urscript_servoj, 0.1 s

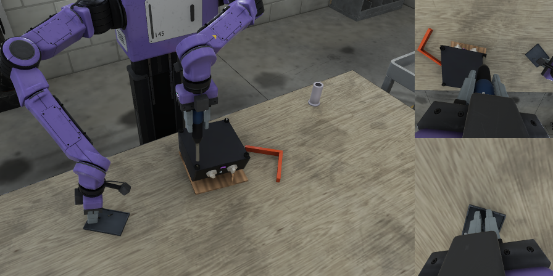R joints 95 61 48 86 -75 -71 151, 484 -451 18, -4 -19 -98, -98 22 0, 11. L joints 104 -16 79 42 -34 -109 84, 537 -130 287, 0 0 -100, -15 -99 0, 34. Torso joints 770. Base. Camera 1193 -460 919, -64 35 -68, 48 88 1
servoj([1.6596, 1.0571, 0.8451, 1.5026, -1.3053, -1.2347, 2.6269]) # right
rq_move(226) # right
servoj([1.8173, -0.2868, 1.3704, 0.7372, -0.5992, -1.9082, 1.4592]) # left
rq_move(162) # left
set_torso([0.770])
set_base([0.000, 0.000, 0.0000])

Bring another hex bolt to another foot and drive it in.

servoj([1.6589, 1.0559, 0.8452, 1.5019, -1.3050, -1.2340, 2.6272]) # right
servoj([1.8192, -0.2858, 1.3711, 0.7394, -0.5979, -1.9093, 1.4609]) # left
rq_move(255) # left
